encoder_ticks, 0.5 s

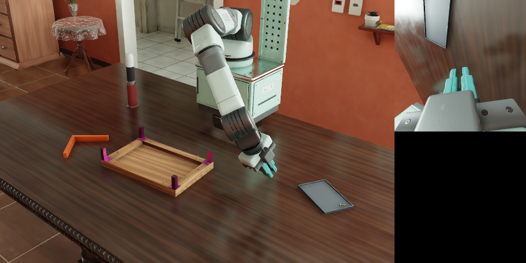R joints -19 73 37 71 -9 64 -40, 346 371 89, -54 13 -83, 83 -6 -55, 10. Camera 1365 983 815, -67 -58 -46, -65 76 0
1830,2877,2464,2856,1942,2775,1593,10

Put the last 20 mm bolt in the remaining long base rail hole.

1784,2910,2527,2819,1896,2722,1440,10
